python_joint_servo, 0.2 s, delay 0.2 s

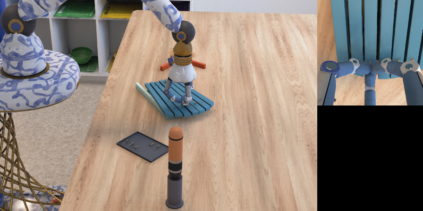R joints -8 50 -12 88 13 43 -7, 584 -2 55, 0 0 -100, 100 -3 0, 0, tips 0 -8 133, 7 4 132, -7 4 133. Torso joints 529. Base. Camera 632 -1567 903, -7 87 -48, 100 8 0
arm.servo_j([-0.132, 0.874, -0.202, 1.535, 0.227, 0.758, -0.131])
arm.gripper.move(0.000)
arm.move_thumb(0.000, -0.008, 0.133)
arm.move_index(0.007, 0.004, 0.132)
arm.move_middle(-0.007, 0.004, 0.133)
torso.move(0.529)
base.move(0.000, 0.000, 0.000)

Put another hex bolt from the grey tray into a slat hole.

arm.servo_j([-0.131, 0.879, -0.201, 1.534, 0.227, 0.755, -0.131])
arm.move_thumb(0.000, -0.003, 0.129)
arm.move_index(0.001, 0.001, 0.127)
arm.move_middle(0.000, -0.001, 0.127)
